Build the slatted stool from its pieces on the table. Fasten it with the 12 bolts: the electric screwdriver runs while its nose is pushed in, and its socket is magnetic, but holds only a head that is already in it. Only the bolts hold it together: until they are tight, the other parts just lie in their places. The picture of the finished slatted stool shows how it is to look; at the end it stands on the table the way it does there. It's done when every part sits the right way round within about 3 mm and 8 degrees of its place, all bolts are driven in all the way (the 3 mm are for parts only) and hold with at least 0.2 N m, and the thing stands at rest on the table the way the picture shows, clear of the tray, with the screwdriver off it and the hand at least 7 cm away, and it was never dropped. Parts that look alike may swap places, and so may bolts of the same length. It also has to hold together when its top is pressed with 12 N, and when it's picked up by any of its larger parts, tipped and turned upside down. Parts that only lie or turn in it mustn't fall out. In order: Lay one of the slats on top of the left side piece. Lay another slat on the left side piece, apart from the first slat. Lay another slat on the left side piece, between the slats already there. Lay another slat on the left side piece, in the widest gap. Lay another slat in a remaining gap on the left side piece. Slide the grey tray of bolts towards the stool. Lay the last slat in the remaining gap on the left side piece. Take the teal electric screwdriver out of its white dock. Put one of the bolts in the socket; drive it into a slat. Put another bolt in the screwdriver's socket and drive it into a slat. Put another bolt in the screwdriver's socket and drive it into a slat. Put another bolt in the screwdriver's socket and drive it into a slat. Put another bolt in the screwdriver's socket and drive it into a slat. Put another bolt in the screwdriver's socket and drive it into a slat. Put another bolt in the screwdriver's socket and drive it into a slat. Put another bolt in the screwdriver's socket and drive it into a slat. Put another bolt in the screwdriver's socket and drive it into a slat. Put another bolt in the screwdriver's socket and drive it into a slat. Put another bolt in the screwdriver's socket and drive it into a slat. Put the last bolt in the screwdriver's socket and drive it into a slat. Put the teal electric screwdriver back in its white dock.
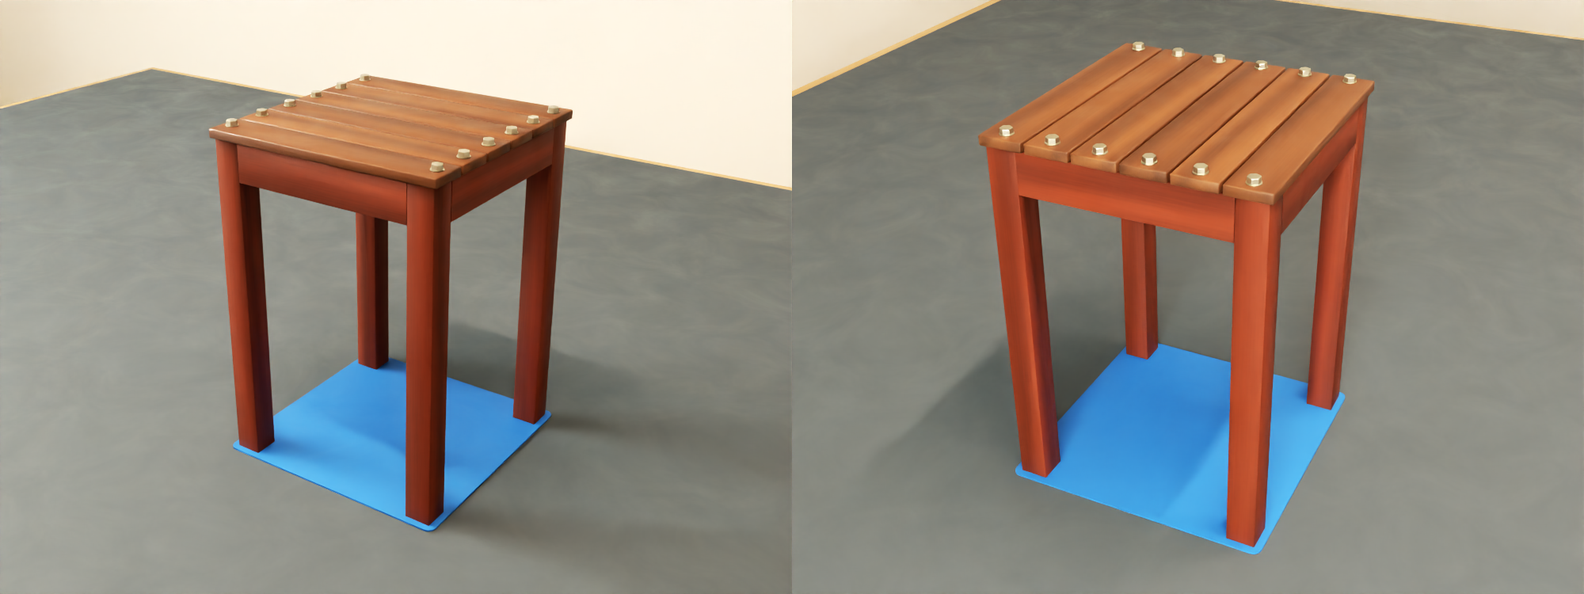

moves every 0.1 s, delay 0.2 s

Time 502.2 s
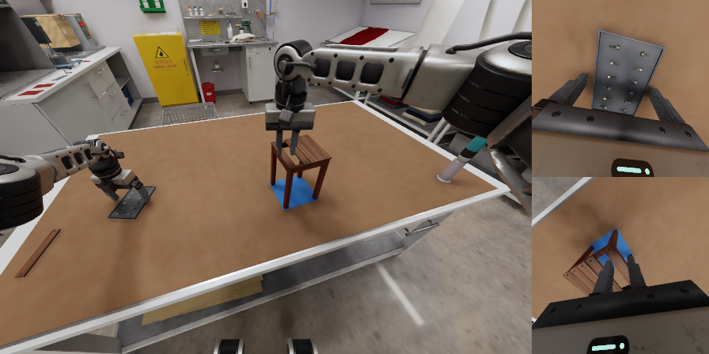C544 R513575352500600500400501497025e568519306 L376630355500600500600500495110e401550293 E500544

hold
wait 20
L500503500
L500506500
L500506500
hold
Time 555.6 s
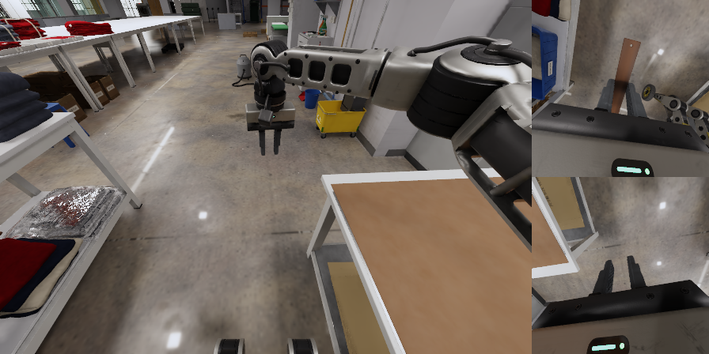C545 R501575351501600500401501485025e559520308 L325610286500600500597500525022e372534235 E500544

R512500499500503500500 L507500515500502500500 B500500517
R512500499500502500500 L508500516500502500500 B500500511
R513500500500503500500 L508500516500503500500 B500500506
R512500499500503500500 L507500515500503500500 B496500502
R510500499500502500500 L506500512500502500500 B486500500
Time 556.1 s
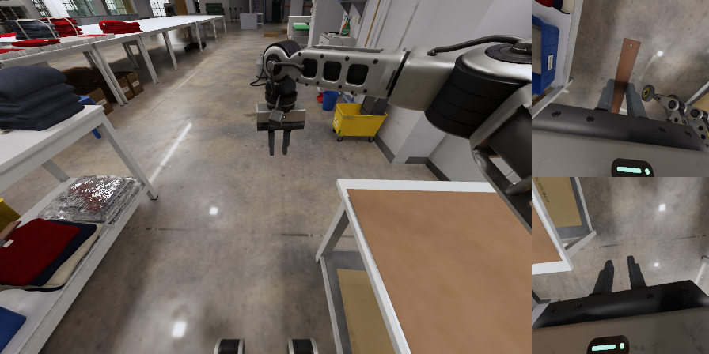C544 R510575349501600500400501492025e567520304 L330610297500600500598500518022e373534243 E500544

R506499498500501500500 L505500508 B473500499
R504498498 L502499503500501501500e501497505 B461500500
B451500500
B443500500
B438500500
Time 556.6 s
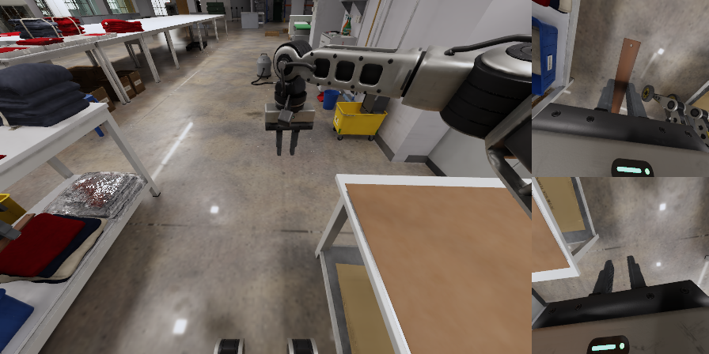C545 R514576343501600500400501497025e570520294 L332612300500600500599500513022e372535241 E500544

B436500500
B436500500
B439500500
B444500500
B452500500
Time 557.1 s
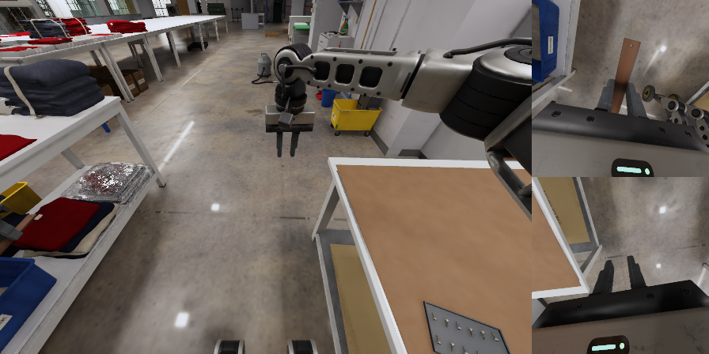C545 R513576342501600500400501497025e569520293 L331611299500600500599500513022e371535239 E500544

B462500500
B473500500
B486500500
B496500499
R502501501499501500500 L502501504 B501500494
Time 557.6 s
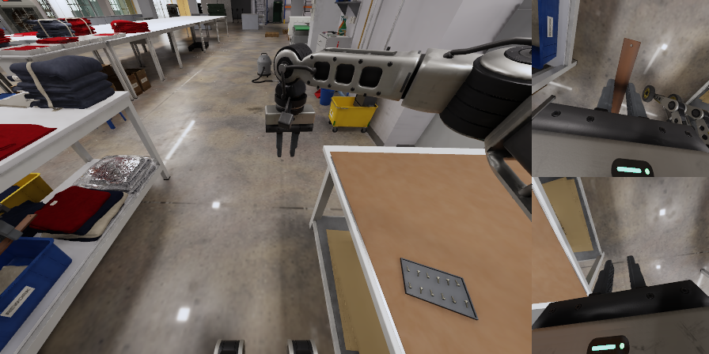C544 R513575344501600501400501497025e569519298 L331610302500600500599500512022e371533245 E500544

R506501500 L504500509500501499500 B501500487
R511500499500502500500 L507499513500502500500 B500500480
R513500498500503500500 L509499515500503500500 B499500474
R513500498500503500500 L510500517500503500500 B499500468
R514500498500503500500 L510500517500503500500 B499500461
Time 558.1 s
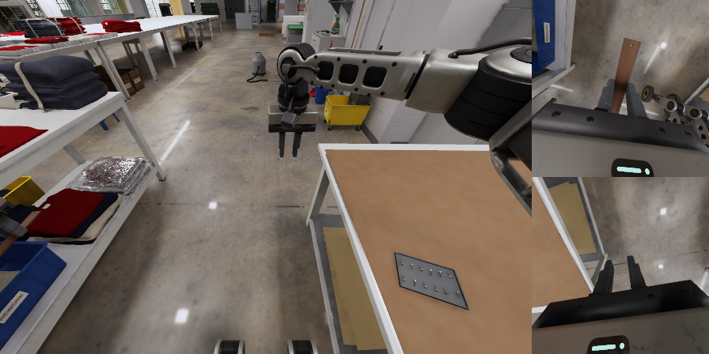C544 R515574345501600500400501501025e571517298 L331609309500600500600500510022e370533253 E500544

R514500499500503500500 L510500517500503500500 B500500455
R514500498500503500500 L510500516500503500500 B500500449
R512500498500503500500 L509500515500503501500 B500500444
R511500497500503500500 L509500515500503501500 B500500439
R511500498 L509500514500502500500 B500500435
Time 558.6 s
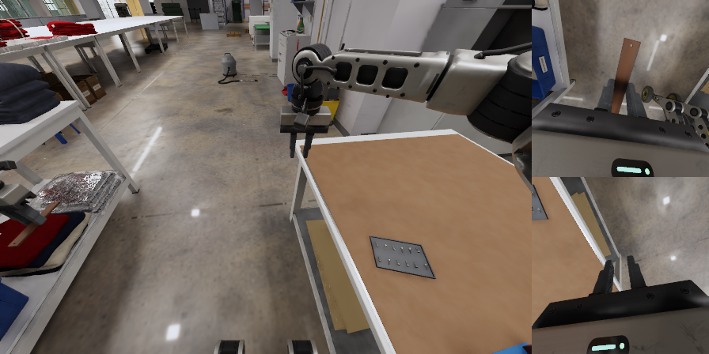C544 R534574347501600500401501512025e585518297 L348609333500600500600500498022e379534271 E500544

R511500498500502500500 L509500513500502500500 B500500430
R510500498500502500500 L507499511500502500500 B500500426
R509499498500502500500 L507499510500502500500 B500500423
R507500498500502500500 L506500509500502500500 B500500421
R506500498 L505500508 B500500418
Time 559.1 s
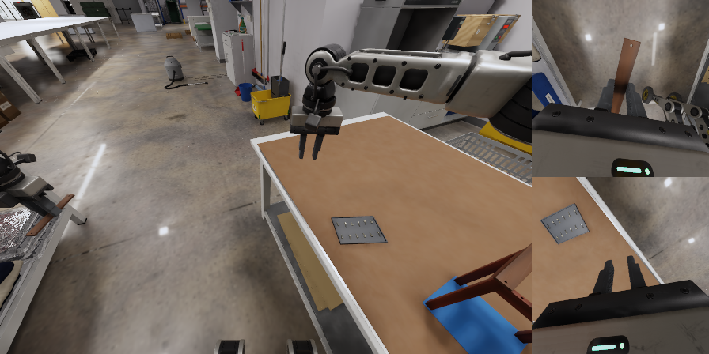C544 R535571348501600500401501515025e589515295 L348606339500600500600500495022e381532280 E500544

R505500498500501500500 L505500506500501500500 B500500416
R505500499 L505500505 B500500415
R504500499500501500500 L503500504500501501500 B500500415
L501500503 B500500415
B500500415
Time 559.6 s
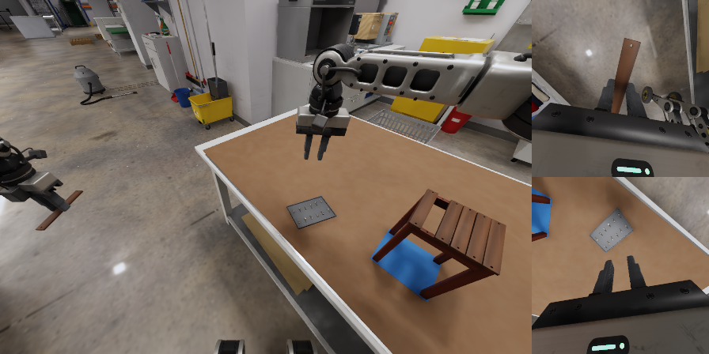C544 R541574345500600501401500517025e594518291 L354609340500600499600500493022e386535281 E500544

B500500415
L500500499 B500500417
R498500500 L499500498 B500500419
R496500501 L497500496501499500500 B500500422
R495500501499499500500 L496500494 B500500425
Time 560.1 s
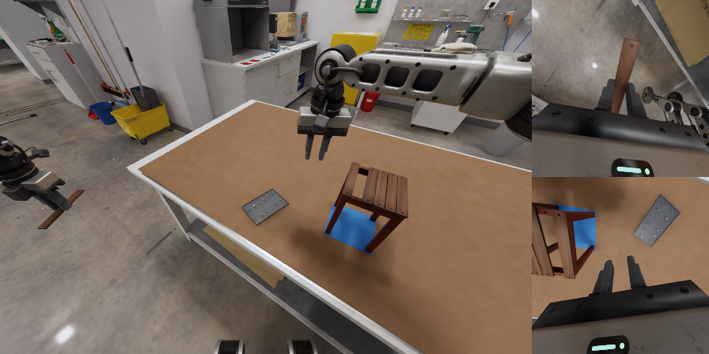C544 R544576349500600501402500517025e597519295 L357611344500600499600500493022e388537284 E500544

R495500501500498500500 L494499493500499500500 B500500428
R494500501 L494499493500499500500 B500500432
R493500502500498500500 L494500491500498500500 B500500436
R491500502 L493500489500498500500 B500500441
R490500502500498500500 L492500488500498500500 B500500447
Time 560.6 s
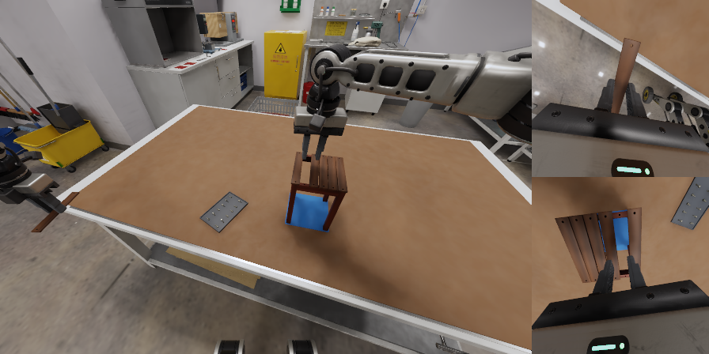C544 R540579345500600501401500514025e594523293 L354614334500600500600500496022e386539274 E500544

R489500502500498500500 L492500487500498500500 B500500453
R489499502500497500500 L491500486500497500500 B500500458
R489499502500497499500 L490500486501497500500 B500500464
R488500502500497499500 L491500486501497500500 B500500470
R487501503500498500500 L490500484500497499500 B500500477
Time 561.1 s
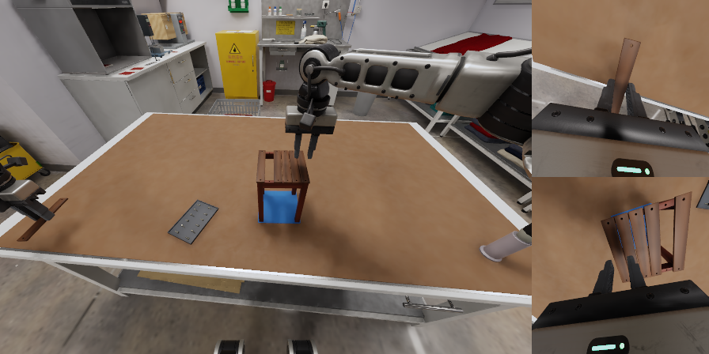C544 R528574350500600500400500508025e581518301 L342609327500600500600500502022e376534266 E500544

R486500502500497500500 L490500483500497499500 B500500483
R486500502500497500500 L490501482500497500500 B500500490
R486500502500497500500 L490501482500497500500
R487500502500497500500 L491500483500497500500
R490500501 L493500487
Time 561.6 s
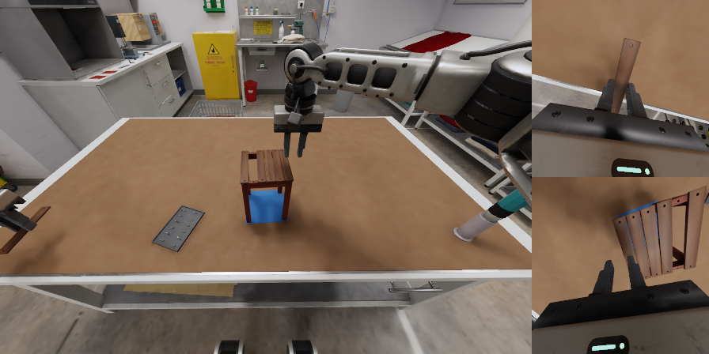C545 R518576351501600500400501500025e572521305 L334611313500600500599500510022e373536254 E500544

R494500500500499500500 L496500493500499500500
L498500497
hold
hold
hold
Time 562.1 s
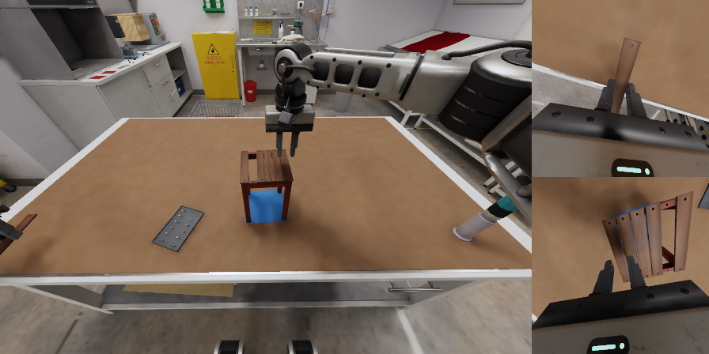C545 R514576351501600500400501497025e569521306 L332611308500600500599500513022e372535251 E500544

hold
hold
L500500500
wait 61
R505499499 L505497501500501499500
R511497498 L511494502501503498500
R522495496 L520488504502507495500
R531494494 L528483505502509493500
R539491493 L537478507503512491500
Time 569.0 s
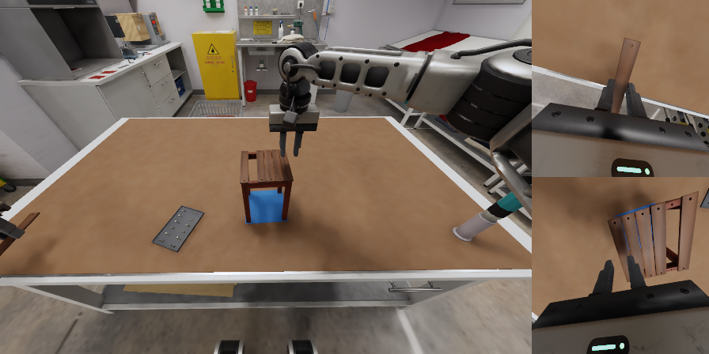C545 R518575350501600500400501497025e574520304 L336609308504600502600496508022e371534249 E500544

R545488492 L542473508503514490500
R548487491 L544471509503515490500
R548488491 L544471509504514490500
R546489492 L544473509504514489500
R543490493 L544473509503515489500
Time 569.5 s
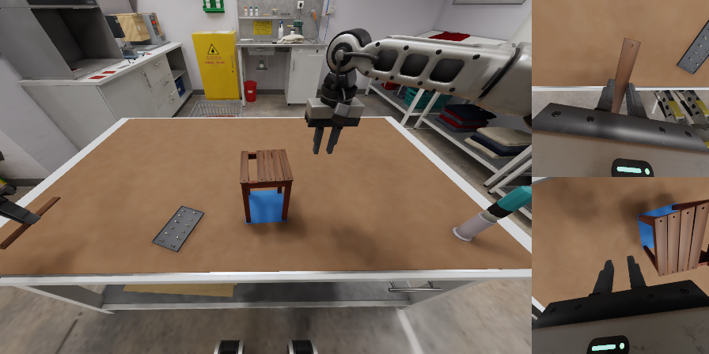C544 R542569346501600500400501497025e594519296 L358595313521598504596480483022e370532243 E500544

R536492494 L544473509503515489500
R527494495 L545472508503514489500
R515496497 L544472507503514489500
L543473506503515489500
L543473506503515489500
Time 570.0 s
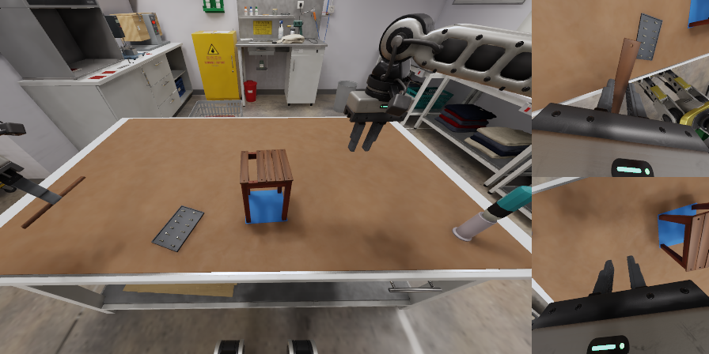C545 R559565343501600500400501497025e604519288 L382580317541591502583464457022e370531245 E500544

L544472506504514489500
L543472506504514489500e503494514
L542473506503515489500
L543473507503515489500
L544474507503514489500
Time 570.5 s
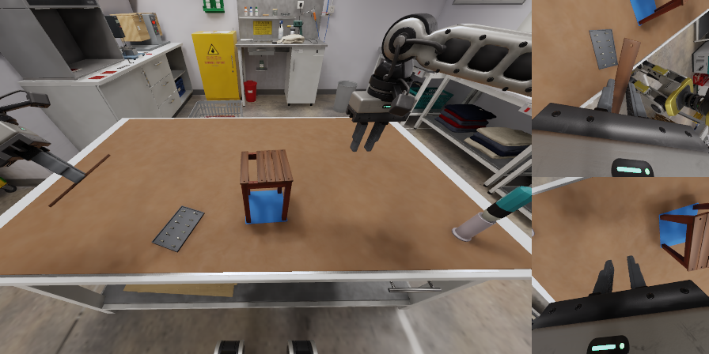C545 R559566343501600500400501497025e604518288 L407564321559580492556452432022e372530252 E500544

L544472506504514489500e508493522
L543472505504514489500
L541473506503514490500
L539475505503513491500
L533479505502511492500
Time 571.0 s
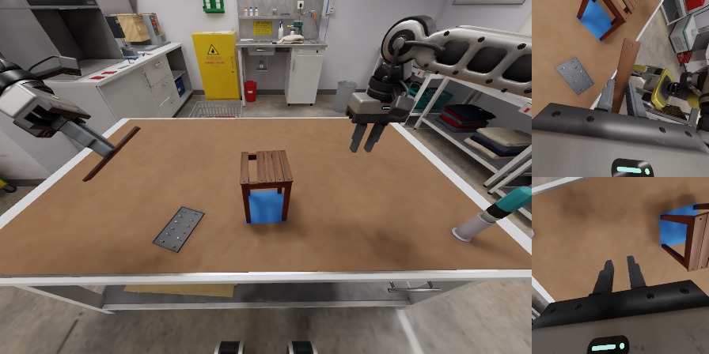C544 R559566342501600500400501496025e605518288 L428551321569570482531449419022e378527261 E500544

L525483504502508493500
L514490503501505496500
L505497501
hold
hold
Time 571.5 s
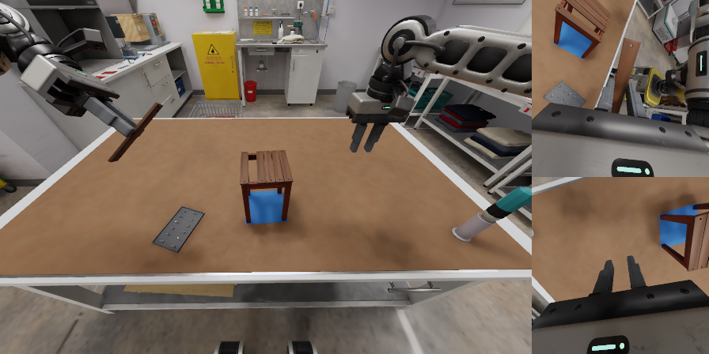C544 R559566342501600500400501496025e605518288 L440544323572564475515450415022e382526269 E500544

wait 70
L500500500500499500500
L502501501500498501500
L505503503499496503500
L510506506499494505500
L515509508498491507500e503494502
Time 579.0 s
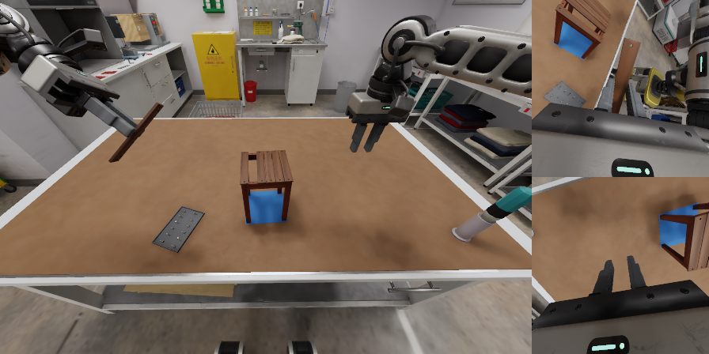C544 R559566342501600500400501496025e605518288 L440544323572565476517449415022e382526269 E500544

Re499498499 L520511510497488509500
L522511512497486510500
L522512512497486510500
L521514512497485511500
L522514512497485511500
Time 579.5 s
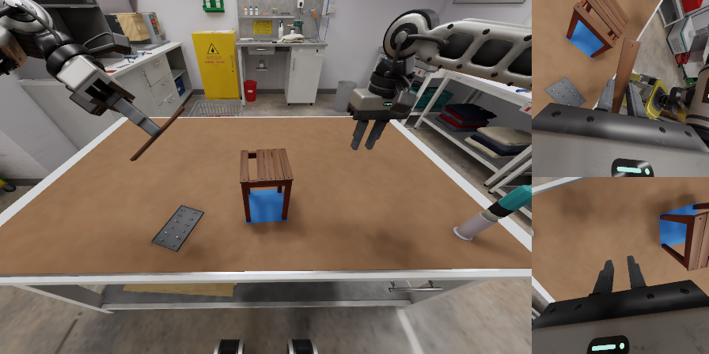C545 R559565343501600500400501497025e604517288 L449548330565574486540450423022e383521275 E500544

L522513511497486511500
L522513510497486511500
L522513510497485510500
L521513510497485510500
L521513511497485511500
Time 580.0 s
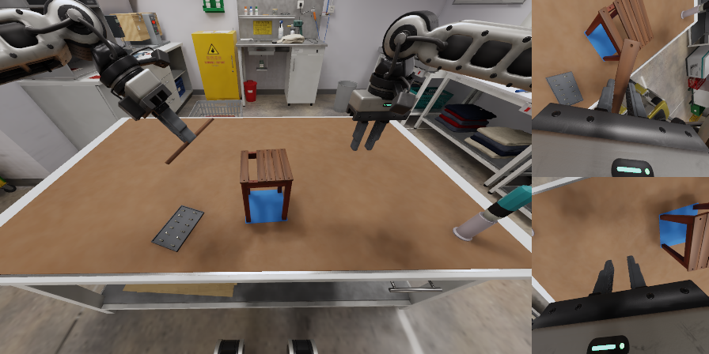C545 R559565343501600500400501497025e604517288 L461556336551586496568457441022e390517282 E500544

L521513511497486511500
L521513510497486511500
L521513510497485511500
L521513510497485511500
L521513510497486510500
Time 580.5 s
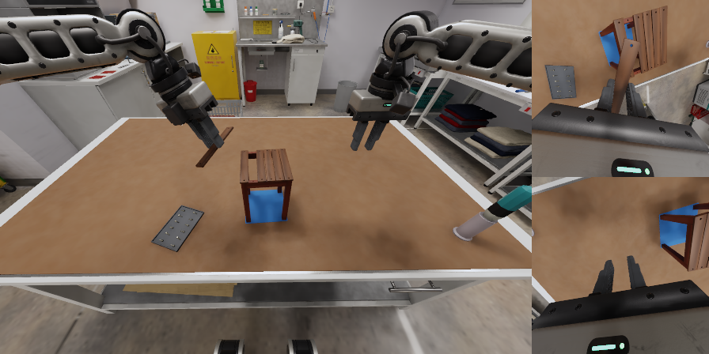C545 R559565343501600500400501497025e604517288 L472563342532595502589470465022e403511292 E500544

L521513511497486510500
L520513510497485511500
L520512508497486511500
L519511508497488509500
L516512507497489508500
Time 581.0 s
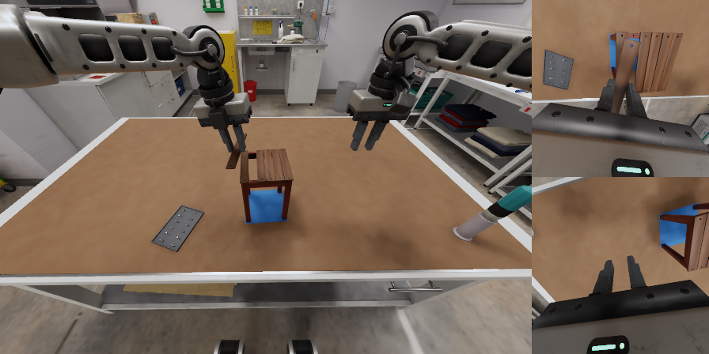C545 R559565343501600500400501497025e604517288 L483570347512599502599488492022e424509301 E500544

L511512505498492506500
L507511503499495504500
L503510501
L501509500
L500507500
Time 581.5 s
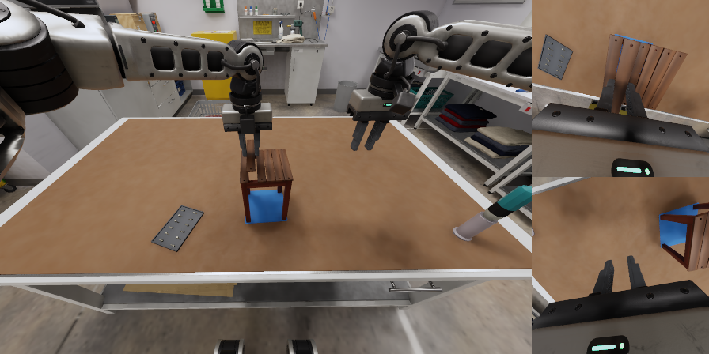C545 R559565343501600500400501497025e604517288 L490576350500600499600500508022e435511304 E500544

L500505501
L500503500
hold
hold
hold
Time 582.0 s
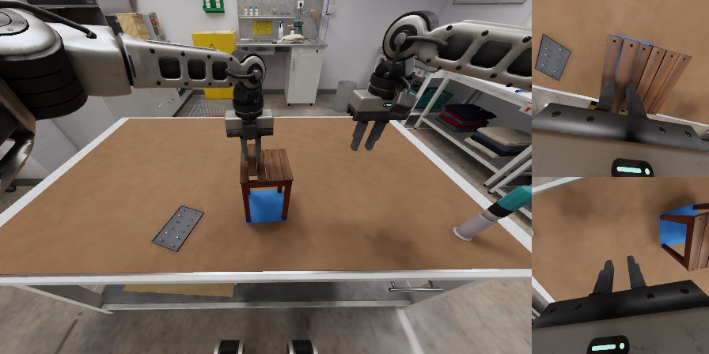C545 R559565343501600500400501497025e604517288 L490579350500600499600500507022e435512305 E500544

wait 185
L500502500
L500507500
L500513499
L500513499
hold
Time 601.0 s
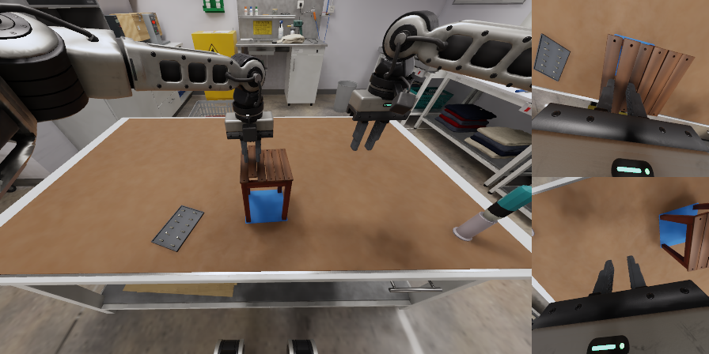C545 R559565343501600500400501497025e604517288 L490582350500600499600500507022e435514305 E500544

L500501500
hold
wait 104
L500501500500500500515
L500501500500499500503
R502500500500500500505 L500500500
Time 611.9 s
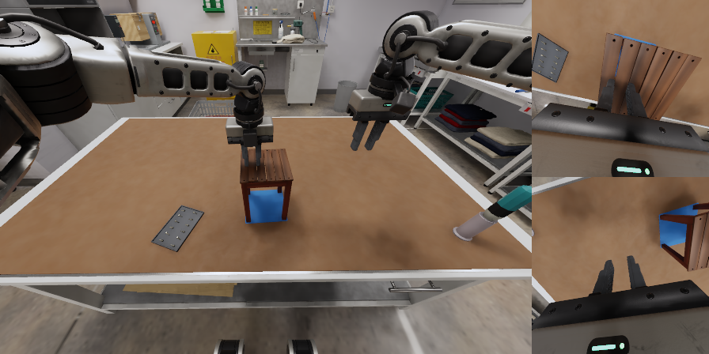C545 R559565343501600500400501497025e604517288 L490584350500600500600500507030e435515305 E500544

R507501499500502500500 L500498500
R514502498500504500504 L500496500
R524503496500507500500 L500493500
R533503494500509500508 L500490500
R541504491500512500500 L501488500
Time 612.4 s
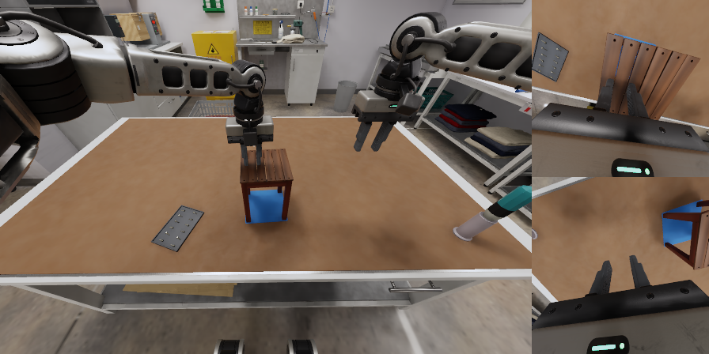C545 R565566342501600500400501503033e607518285 L490582350500600499600500508025e435514305 E500544

R546505489500514500507 L501488501
R548505488500514500500 L500490500
R549505489500514500508 L500492500
R550505490500514500500
R551505490500514500508e514503476
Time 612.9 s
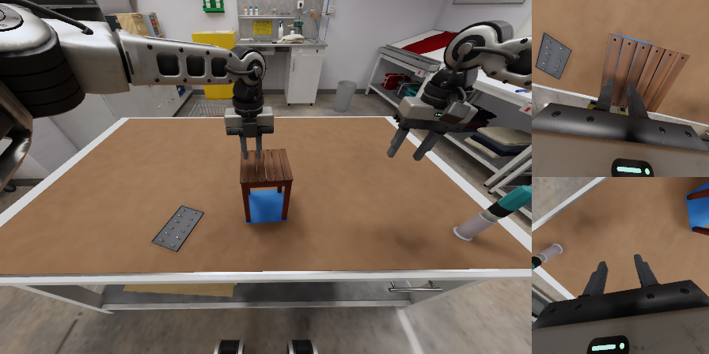C545 R589568337500600500404500527056e618522271 L490577350500600499600500508025e435511304 E500544

R550504490500514500500
R548504490500514500505
R547504490500514500500
R548503490500514499500
R549504490500514499500
